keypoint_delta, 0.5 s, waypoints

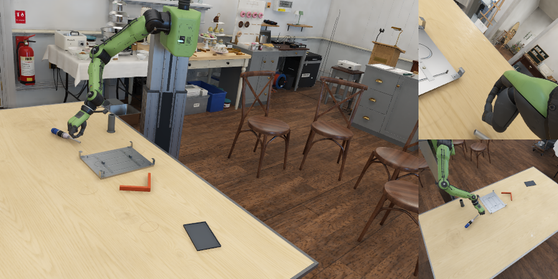R -547 840 1697, -13 99 -1, -50 -7 -86, 0, tips 18 38 106, 19 51 108, 7 45 64, -10 42 57. Base. Camera 1657, 6 40 91, 99 -15 0

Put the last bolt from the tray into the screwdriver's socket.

R504500497501500500501500500t501503499i501495497m500500500r500500500 B500500500
